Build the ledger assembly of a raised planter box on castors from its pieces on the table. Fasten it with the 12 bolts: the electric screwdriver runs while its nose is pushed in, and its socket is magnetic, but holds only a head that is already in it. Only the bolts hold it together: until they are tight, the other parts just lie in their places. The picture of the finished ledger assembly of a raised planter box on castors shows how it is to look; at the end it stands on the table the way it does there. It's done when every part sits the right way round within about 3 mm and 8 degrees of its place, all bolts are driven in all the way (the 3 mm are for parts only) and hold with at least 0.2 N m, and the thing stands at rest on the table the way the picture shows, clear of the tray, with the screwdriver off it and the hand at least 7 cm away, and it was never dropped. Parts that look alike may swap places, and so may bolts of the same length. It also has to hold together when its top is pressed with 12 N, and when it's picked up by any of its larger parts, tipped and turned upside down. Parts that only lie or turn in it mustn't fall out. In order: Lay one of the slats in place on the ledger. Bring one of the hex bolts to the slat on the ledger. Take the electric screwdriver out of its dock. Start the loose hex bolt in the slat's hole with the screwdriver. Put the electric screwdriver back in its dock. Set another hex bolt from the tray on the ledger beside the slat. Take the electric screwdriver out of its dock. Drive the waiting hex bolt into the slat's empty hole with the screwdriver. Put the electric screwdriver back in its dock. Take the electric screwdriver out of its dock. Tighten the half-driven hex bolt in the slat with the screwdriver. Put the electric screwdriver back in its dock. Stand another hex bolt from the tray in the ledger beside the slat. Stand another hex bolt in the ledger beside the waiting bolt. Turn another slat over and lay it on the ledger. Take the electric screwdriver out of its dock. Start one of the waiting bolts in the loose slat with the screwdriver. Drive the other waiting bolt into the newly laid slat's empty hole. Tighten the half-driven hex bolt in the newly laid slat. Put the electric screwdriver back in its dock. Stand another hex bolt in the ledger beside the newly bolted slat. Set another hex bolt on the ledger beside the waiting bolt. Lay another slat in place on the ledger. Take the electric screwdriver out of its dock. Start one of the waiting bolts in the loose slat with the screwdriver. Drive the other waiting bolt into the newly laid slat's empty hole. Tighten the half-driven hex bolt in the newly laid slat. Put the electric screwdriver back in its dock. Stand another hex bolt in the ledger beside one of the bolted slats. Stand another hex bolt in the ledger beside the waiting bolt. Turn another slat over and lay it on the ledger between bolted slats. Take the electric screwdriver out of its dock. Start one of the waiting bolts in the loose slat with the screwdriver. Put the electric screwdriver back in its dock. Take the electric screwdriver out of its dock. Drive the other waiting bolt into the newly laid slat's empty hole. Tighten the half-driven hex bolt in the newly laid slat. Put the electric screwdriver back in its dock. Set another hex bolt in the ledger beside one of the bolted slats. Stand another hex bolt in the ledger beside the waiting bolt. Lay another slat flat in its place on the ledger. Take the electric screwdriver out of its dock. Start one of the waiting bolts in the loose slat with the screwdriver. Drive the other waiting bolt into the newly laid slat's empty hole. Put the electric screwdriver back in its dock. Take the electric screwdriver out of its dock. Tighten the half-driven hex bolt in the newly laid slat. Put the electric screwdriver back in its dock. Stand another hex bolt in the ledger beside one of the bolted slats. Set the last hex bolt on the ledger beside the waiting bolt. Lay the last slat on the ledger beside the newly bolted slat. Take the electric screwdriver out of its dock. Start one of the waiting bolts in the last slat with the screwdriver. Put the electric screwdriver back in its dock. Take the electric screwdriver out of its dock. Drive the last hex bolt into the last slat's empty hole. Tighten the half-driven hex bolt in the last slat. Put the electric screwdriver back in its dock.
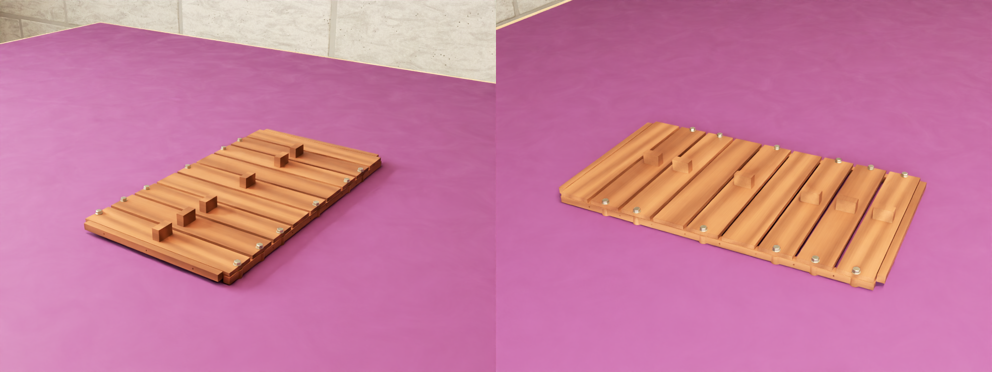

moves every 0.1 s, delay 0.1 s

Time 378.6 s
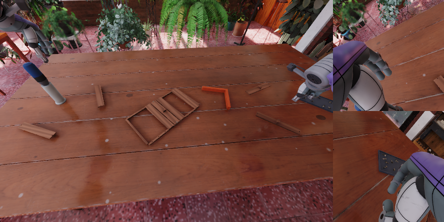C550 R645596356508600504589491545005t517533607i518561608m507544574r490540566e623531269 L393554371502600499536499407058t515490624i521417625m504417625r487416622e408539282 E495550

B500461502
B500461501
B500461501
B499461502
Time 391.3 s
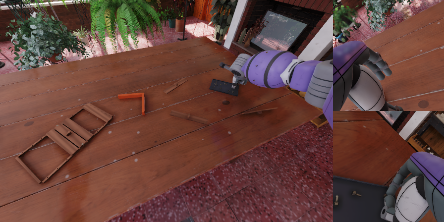C550 R598613397506600506574491567000t518539605i519554607m507545562r490543556e595539310 L356554329502600500564499423058t515490624i521417625m504417625r487416622e396539249 E477550

R500494500
hold
hold
hold
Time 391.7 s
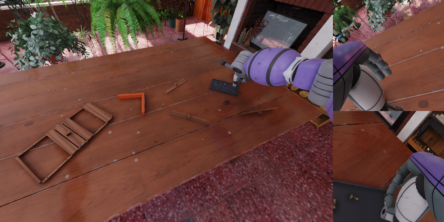C550 R598611397506600506574491567000t518539605i519554607m507545562r490543556e596538309 L356554329502600500564499423058t515490624i521417625m504417625r487416622e396539249 E477550

hold
R500502500
R500504500
R500507499
R500508499
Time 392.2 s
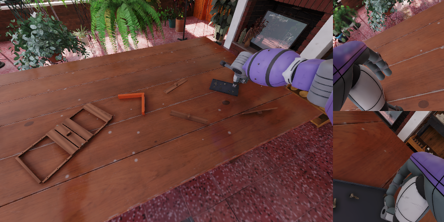C550 R599612397506600506574491567000t518539605i519554607m507545562r490543556e596539309 L356554329502600500564499423058t515490624i521417625m504417625r487416622e396539249 E477550

R500508500
R500506501
R500505500
R499503500
